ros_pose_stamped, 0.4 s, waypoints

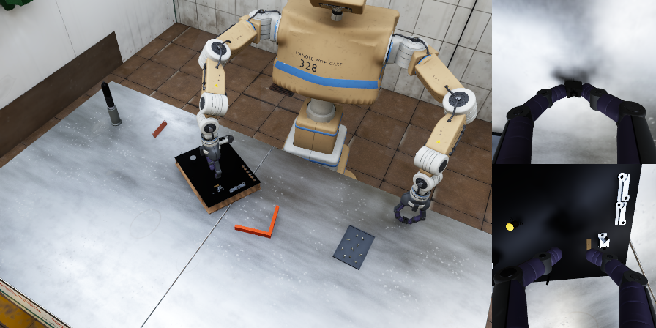R 523 -289 98, 4 5 -100, 70 71 6, 28, tips 0 -23 146, 0 22 147. L 450 414 25, 0 0 -100, 0 100 0, 13, tips 0 15 146, 0 -15 146. Base. Camera 1422 160 1270, -62 -22 -75, -34 94 0
right_pose: {position: {x: 0.5231, y: -0.2890, z: 0.0982}, orientation: {x: 0.377, y: 0.926, z: 0.030, w: 0.007}}
right_gripper: {position: 0.0277}
right_thumb: {thumb_x: 0.0000, thumb_y: -0.0225, thumb_z: 0.1457}
right_index: {index_x: 0.0000, index_y: 0.0218, index_z: 0.1466}
left_pose: {position: {x: 0.4500, y: 0.4144, z: 0.0246}, orientation: {x: 0.000, y: -1.000, z: 0.002, w: 0.002}}
left_gripper: {position: 0.0130}
left_thumb: {thumb_x: 0.0000, thumb_y: 0.0148, thumb_z: 0.1456}
left_index: {index_x: 0.0000, index_y: -0.0147, index_z: 0.1461}
base: {forward: 0.0000, left: 0.0000, turn_left: 0.000}

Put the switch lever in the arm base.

right_pose: {position: {x: 0.5045, y: -0.2466, z: 0.1133}, orientation: {x: 0.123, y: 0.989, z: 0.084, w: 0.017}}
right_gripper: {position: 0.0280}
right_thumb: {thumb_x: 0.0000, thumb_y: -0.0226, thumb_z: 0.1456}
right_index: {index_x: 0.0000, index_y: 0.0214, index_z: 0.1466}
left_pose: {position: {x: 0.4450, y: 0.3966, z: 0.0862}, orientation: {x: -0.042, y: -0.999, z: 0.030, w: 0.003}}
left_gripper: {position: 0.0000}
left_thumb: {thumb_x: 0.0000, thumb_y: 0.0047, thumb_z: 0.1413}
left_index: {index_x: 0.0000, index_y: 0.0003, index_z: 0.1396}
base: {forward: 0.0000, left: 0.0002, turn_left: 0.000}
